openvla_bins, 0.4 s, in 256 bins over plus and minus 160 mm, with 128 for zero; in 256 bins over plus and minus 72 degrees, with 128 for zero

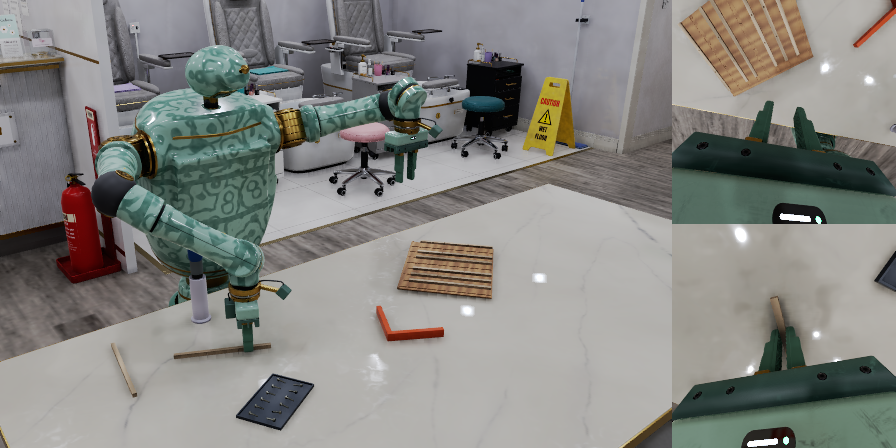R -195 267 1476, 0 93 37, 20 37 -91, 8. L 179 -124 1729, 0 93 37, -79 23 -57, 30. Base. Camera 816, 0 -93 -38

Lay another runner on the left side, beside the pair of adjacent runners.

131 110 124 128 127 128 0 127 128 128 128 128 128 69 128 128 128
